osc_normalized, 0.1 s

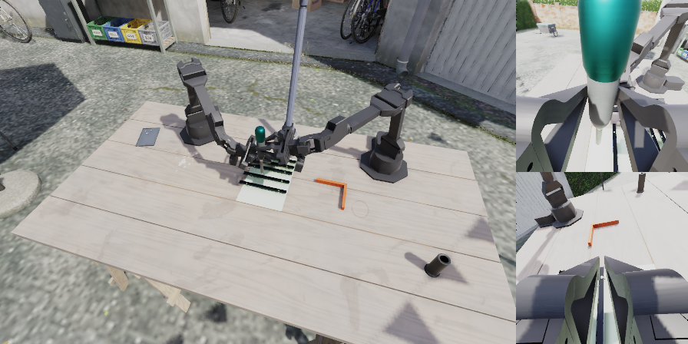R 322 -15 915, -11 88 -47, 99 4 -16, 5. L 405 -18 1063, 5 -96 -27, -100 -5 0, 29. Camera 1066 196 1683, -64 -22 -73, -29 96 -3

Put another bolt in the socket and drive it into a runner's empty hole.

[-0.129, -0.010, -0.070, -0.122, 0.050, 0.074, 0.83, -0.043, -0.080, -0.088, 0.004, -0.002, -0.081, 0.43]
